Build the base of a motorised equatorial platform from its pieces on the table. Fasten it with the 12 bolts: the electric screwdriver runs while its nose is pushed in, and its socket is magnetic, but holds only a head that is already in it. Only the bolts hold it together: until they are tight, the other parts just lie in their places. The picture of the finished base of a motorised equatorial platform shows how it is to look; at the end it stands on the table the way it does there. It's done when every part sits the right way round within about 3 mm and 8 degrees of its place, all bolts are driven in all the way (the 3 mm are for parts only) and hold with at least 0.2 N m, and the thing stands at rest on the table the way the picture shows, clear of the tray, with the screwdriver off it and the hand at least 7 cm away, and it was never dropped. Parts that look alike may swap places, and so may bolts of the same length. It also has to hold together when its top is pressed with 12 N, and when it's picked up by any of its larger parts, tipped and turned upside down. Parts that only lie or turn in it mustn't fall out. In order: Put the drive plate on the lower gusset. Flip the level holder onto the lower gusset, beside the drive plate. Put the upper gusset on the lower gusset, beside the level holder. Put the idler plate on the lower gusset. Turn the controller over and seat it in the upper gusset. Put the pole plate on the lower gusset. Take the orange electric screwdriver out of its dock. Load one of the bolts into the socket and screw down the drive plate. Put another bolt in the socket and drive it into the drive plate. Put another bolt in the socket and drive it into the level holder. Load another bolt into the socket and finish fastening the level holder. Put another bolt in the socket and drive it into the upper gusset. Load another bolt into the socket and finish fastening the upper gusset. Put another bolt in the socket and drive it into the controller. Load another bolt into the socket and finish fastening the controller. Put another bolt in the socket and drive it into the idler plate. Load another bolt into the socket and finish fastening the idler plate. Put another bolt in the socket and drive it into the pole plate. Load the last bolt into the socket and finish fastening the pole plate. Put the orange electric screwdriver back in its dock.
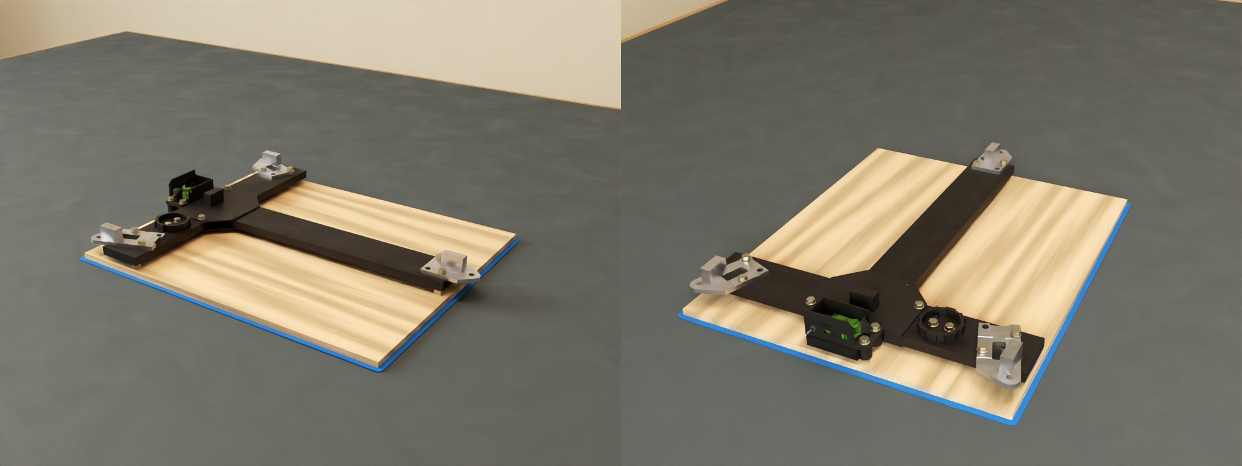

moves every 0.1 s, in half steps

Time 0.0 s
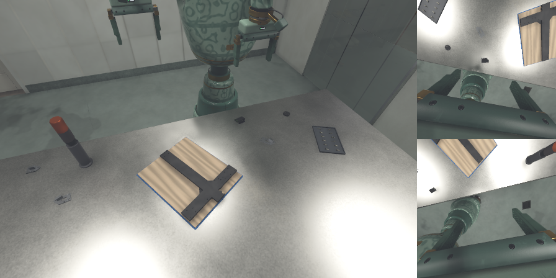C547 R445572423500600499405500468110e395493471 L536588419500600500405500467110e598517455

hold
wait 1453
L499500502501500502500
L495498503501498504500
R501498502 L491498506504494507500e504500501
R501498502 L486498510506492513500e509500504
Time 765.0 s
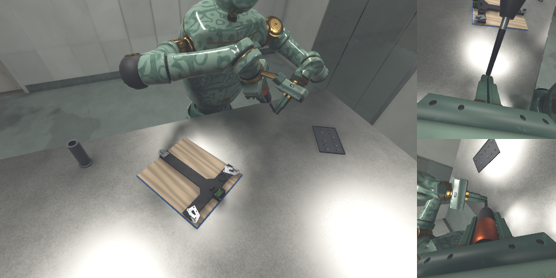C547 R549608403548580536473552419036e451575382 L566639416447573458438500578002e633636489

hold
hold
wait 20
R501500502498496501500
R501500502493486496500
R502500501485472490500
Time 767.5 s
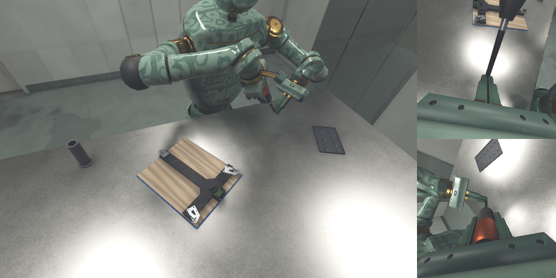C547 R549608403547580536481550415036e451576382 L566639416447573458438500578002e633636489

R502498499474458482500
R500500500469446477500
R500500500466442474500
R500500500466442474500
R500498500466442474500
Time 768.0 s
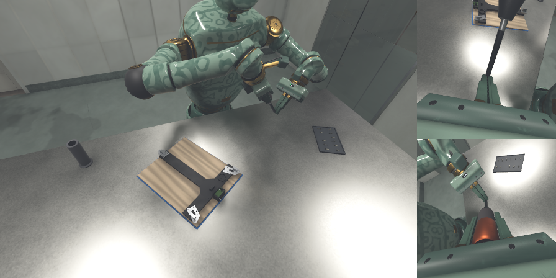C547 R549609403547580537537520409036e453582380 L566639416447573458438500578001e633636489

R500498500466442474500e507518496
R501500502466442474500
R499500502471452479500
R499500502497494497500
R499498502521534515500
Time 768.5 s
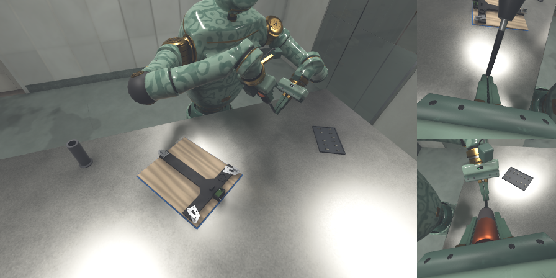C547 R549609403547580537563499422036e454586379 L566639416447573458438500578001e633636489

R499496504530552525500
R499496504532556527500
R499498502534558526500
R499498502531552523500e493474506
R499498502516528512500
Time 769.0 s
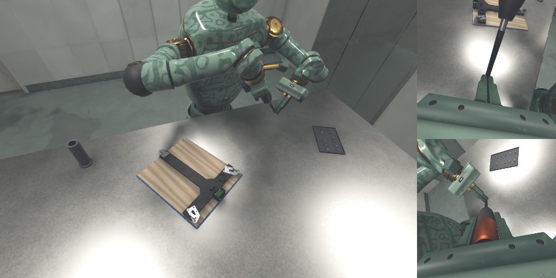C547 R549609403547580536515533407036e452580381 L566639416447573458438500578002e633636489

R501498502503504503500
hold
R499498502
hold
hold
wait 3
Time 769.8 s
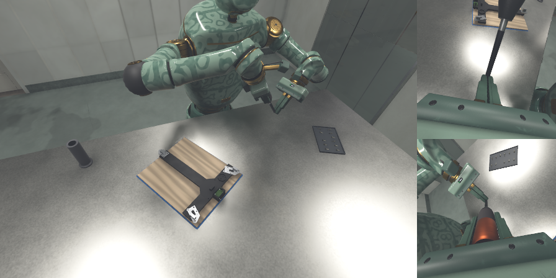C547 R549609403547581537515533407036e452579381 L566639416447573458438500578002e633636488

hold
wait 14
L501498502500500500520
hold
hold
R499496502499500498500 L498500501
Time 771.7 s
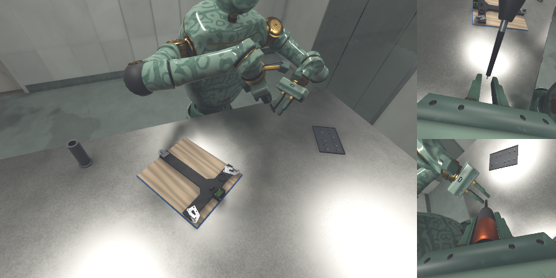C547 R549609403546581537515533407036e453579381 L566639416447573458438500578022e633636489

hold
hold
hold
hold
hold
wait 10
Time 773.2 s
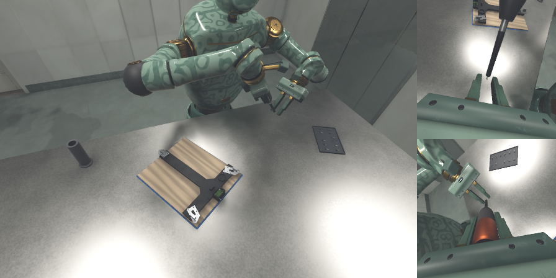C547 R549609403547581537516533407036e452580381 L566639416447573458438500578022e633636488

hold
hold
hold
hold
hold
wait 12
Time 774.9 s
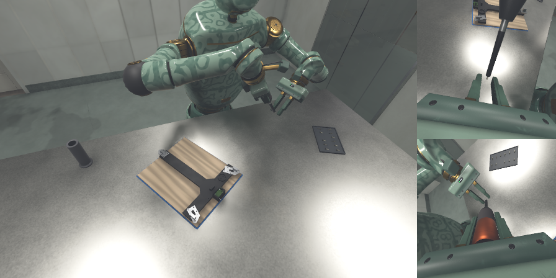C547 R549609403547581537516533407036e452580381 L566639416447573458438500578022e633636488

hold
hold
hold
hold
hold
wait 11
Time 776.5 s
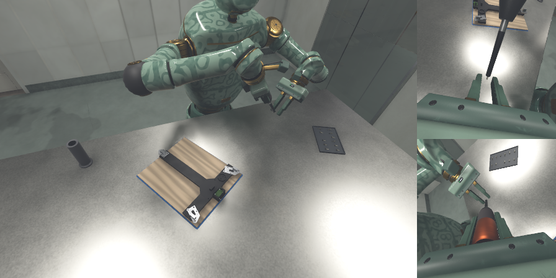C547 R549609403547581537516533407036e452580381 L566639416447573458438500578022e633636488

hold
hold
hold
hold
hold
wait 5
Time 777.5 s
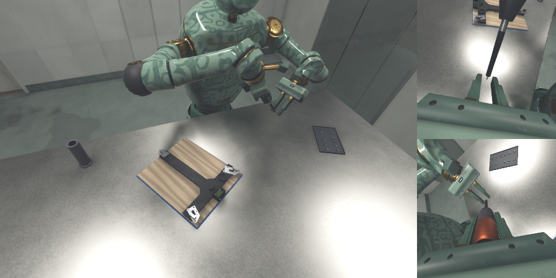C547 R549609403547581537516533407036e452580381 L566639416447573458438500578022e633636488

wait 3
R498496501 L501498502
R492488494498500501500 L507492504502498499500
R485480483497500503500 L517486508504494501500
R474480464492502510500 L528486503513482503500
R462486442488502518500 L539492492524468506500
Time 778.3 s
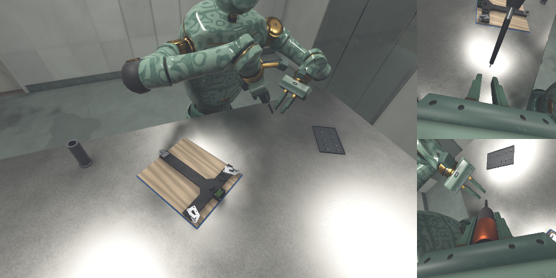C547 R546606399544583534514531406036e451577382 L569637417449575458432495574022e636632489

R455490425483502523500 L547498483533460506500
R451492416481504528500 L551502482539454506500
R450494414477504529500 L554504484539452506500
R450500414477504529500 L554504484536452505500
R452508414479504529500e514476507 L554502484536450505500
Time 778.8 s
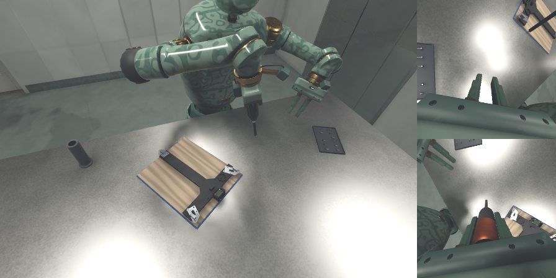C547 R532605376521596516505516401036e453571383 L584638411461586466410471532022e640620487

R451514412479504529500 L553502482536450503500
R454518421480504526500 L553504482533448501500
R461522434483502521500 L552508484529446500500
R474526457490500515500 L552512484528446497500e496474485
R489526480494500508500 L552514484528444495500
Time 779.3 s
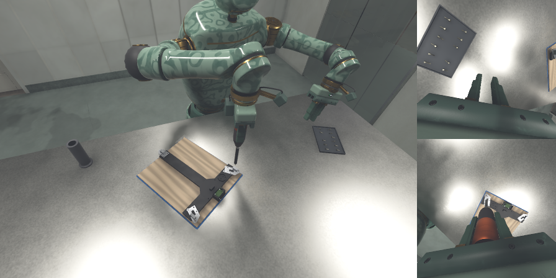C547 R522611357500600501501501400036e456569383 L599640405473594478409468475022e640610483

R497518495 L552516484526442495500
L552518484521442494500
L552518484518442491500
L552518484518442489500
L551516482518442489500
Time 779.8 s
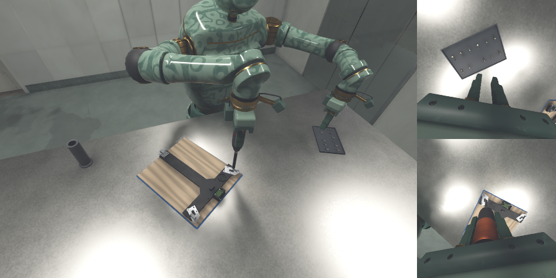C547 R522614356499600500501500400036e456571383 L614646400489599489437484424022e638603477

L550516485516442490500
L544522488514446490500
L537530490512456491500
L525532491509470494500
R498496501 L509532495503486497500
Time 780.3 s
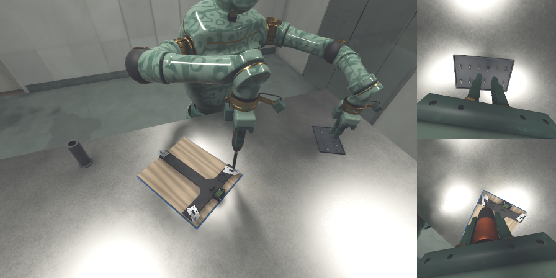C547 R522614356499600500501500400036e456571383 L626654396499600500476500403022e633601470

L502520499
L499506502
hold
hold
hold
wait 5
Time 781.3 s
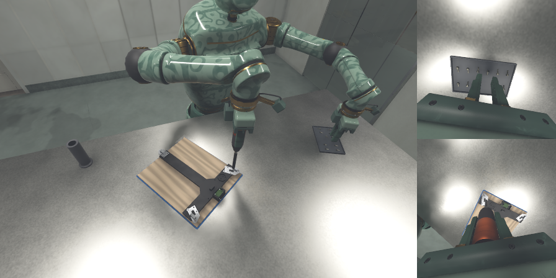C547 R521614356499600500501500400036e456571383 L626656396500600500477500403022e633602470

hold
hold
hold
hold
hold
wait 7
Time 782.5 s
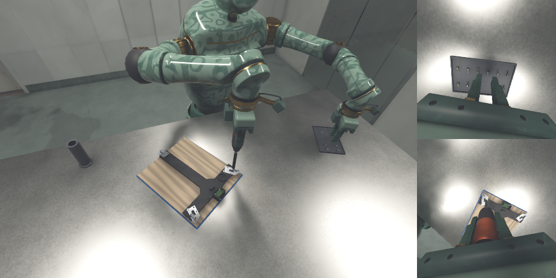C547 R521614356499600500501500400036e456571383 L626656396500600500477500403022e633602470

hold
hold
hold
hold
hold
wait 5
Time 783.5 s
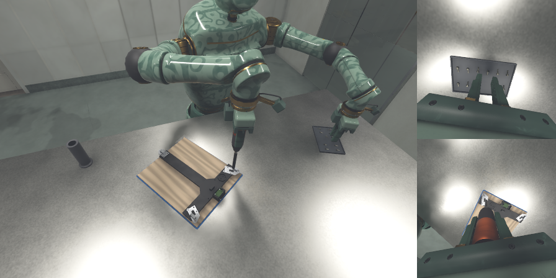C547 R521614356499600500501500400036e456571383 L626656396500600500477500403022e633602470

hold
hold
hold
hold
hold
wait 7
